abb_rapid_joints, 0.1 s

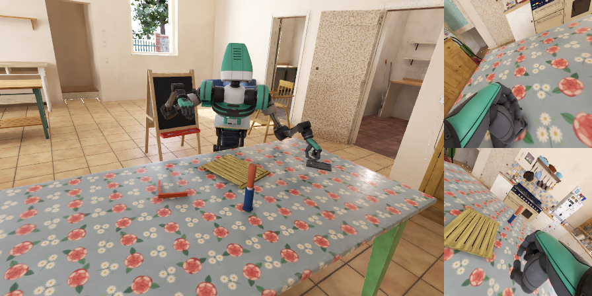R joints 53 54 -11 113 75 -79 -1, 552 -241 1009, 21 14 -97, 79 55 25, 1, tips 18 35 106, 18 59 108, 6 44 74, -10 40 66, -21 39 59. L joints 20 32 21 107 14 -87 46, 522 496 803, 18 -14 -97, -56 -83 2, 0, tips 18 -40 105, 20 -53 106, 7 -45 63, -11 -43 56, -22 -41 51. Torso joints 169. Base. Camera 1931 0 1424, -92 -3 -38, -6 100 6
T_ROB_R: MoveAbsJ [53.0,54.3,-10.9,113.1,75.1,-78.7,-1.1], vmax, fine, tool0;
T_ROB_R: g_MoveTo 1.5;
T_ROB_R: Set_thumb [17.8,34.9,106.2];
T_ROB_R: Set_index [18.2,59.1,108.2];
T_ROB_R: Set_middle [6.3,43.7,74.2];
T_ROB_R: Set_ring [-9.6,40.0,66.0];
T_ROB_R: Set_little [-20.9,38.9,59.4];
T_ROB_L: MoveAbsJ [19.5,31.6,20.8,106.6,14.3,-87.1,46.4], vmax, fine, tool0;
T_ROB_L: g_MoveTo 0.0;
T_ROB_L: Set_thumb [18.0,-40.3,104.6];
T_ROB_L: Set_index [19.5,-53.3,106.4];
T_ROB_L: Set_middle [6.7,-45.0,63.0];
T_ROB_L: Set_ring [-10.5,-43.2,55.9];
T_ROB_L: Set_little [-21.9,-41.5,51.3];
Set_torso [169.3];
Set_base [0.0,0.0,0.0];

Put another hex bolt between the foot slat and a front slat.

T_ROB_R: Set_thumb [17.7,34.2,106.3];
T_ROB_R: Set_index [18.2,59.0,108.1];
T_ROB_R: Set_middle [6.0,43.7,73.8];
T_ROB_R: Set_ring [-9.7,40.6,65.2];
T_ROB_R: Set_little [-20.8,38.9,59.4];
T_ROB_L: MoveAbsJ [20.4,31.3,19.3,106.7,18.0,-86.4,42.7], vmax, fine, tool0;
T_ROB_L: Set_thumb [18.1,-43.4,103.1];
T_ROB_L: Set_index [20.1,-49.4,104.3];
T_ROB_L: Set_middle [6.7,-45.1,63.6];
T_ROB_L: Set_ring [-10.8,-43.5,55.5];
T_ROB_L: Set_little [-21.2,-41.6,52.0];
